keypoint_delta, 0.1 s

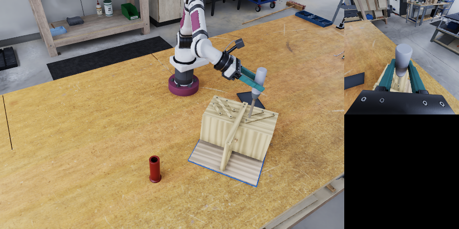R 310 533 749, 86 48 -16, -19 2 -98, 33. Camera 880, 1 67 74, 100 -1 0

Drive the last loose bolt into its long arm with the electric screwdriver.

R500500500494499468506498532
